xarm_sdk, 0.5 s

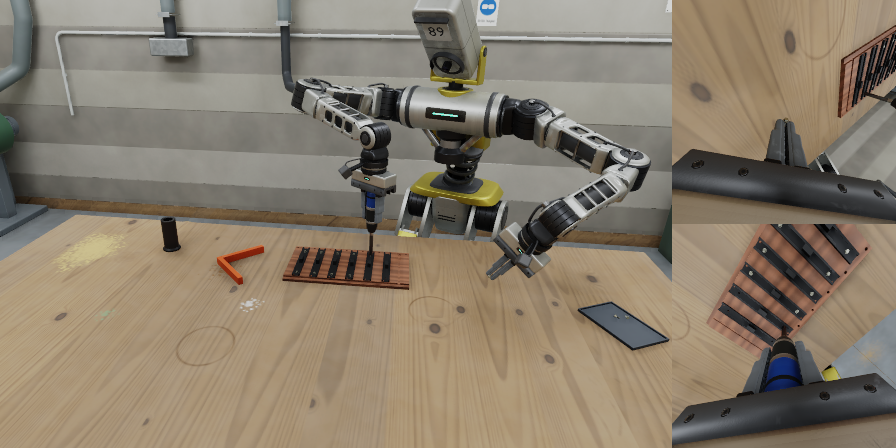R 432 -63 128, -1 0 -100, -26 -97 0, 32. L 441 260 59, -13 -55 -82, -16 -81 57, 2. Base. Camera 1491 454 623, -79 -46 -40, -51 86 1
right.set_servo_cartesian([431.8, -62.6, 127.9, 179.9, 0.3, -15.0])
right.set_gripper_position(244)
left.set_servo_cartesian([441.3, 259.6, 58.9, 145.5, 1.1, -11.7])
left.set_gripper_position(14)
base.move(0.0, 0.0, 0.0)

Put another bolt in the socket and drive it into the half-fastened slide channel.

right.set_servo_cartesian([431.8, -62.8, 122.5, 180.0, 0.3, -15.0])
right.set_gripper_position(167)
left.set_servo_cartesian([461.4, 140.5, 73.6, 136.4, -32.1, -42.6])
left.set_gripper_position(0)
